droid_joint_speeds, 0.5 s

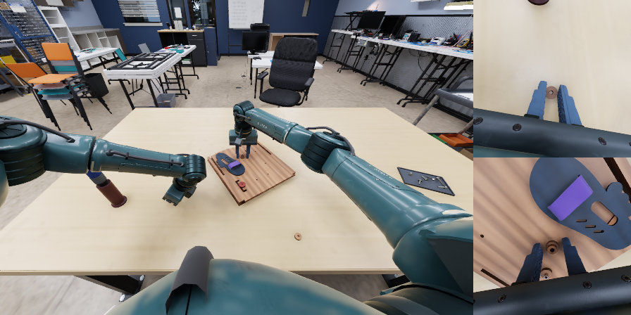R joints 74 13 -70 44 -113 90 -140, 620 -153 33, 0 0 -100, 20 98 0, 32. L joints 95 13 -123 94 72 -88 149, 476 138 16, 26 51 -82, 89 -46 0, 19. Torso joints 315. Base. Head -12 42. Camera 111 -18 490, 73 -16 -67, -21 -98 0

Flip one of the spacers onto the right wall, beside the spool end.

[0.05, 0.21, 0.10, 0.41, 0.12, 0.15, 0.15, 0.68, 0.15, 0.19, 0.21, 0.19, 0.14, 0.01, -0.05, 1.00, 0.000, 0.000, 0.000, 0.000, 0.00, 0.00]
